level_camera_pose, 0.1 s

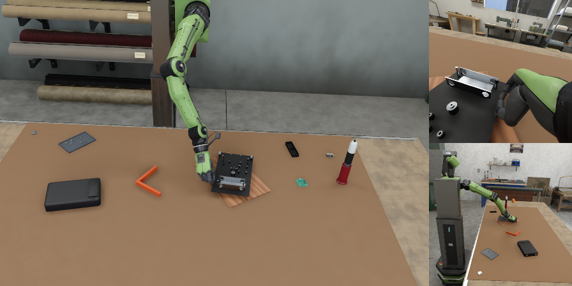R 48 1169 1277, 40 91 -9, -16 -3 -99, 0, tips 18 39 106, 19 51 108, 6 45 63, -10 43 56. Base. Camera 1953, 3 60 80, 100 -4 0
R512792569540591491484497401000t500500500i500500500m500500500r500500500 B500500500

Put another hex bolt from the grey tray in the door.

Rt500506497i501493495
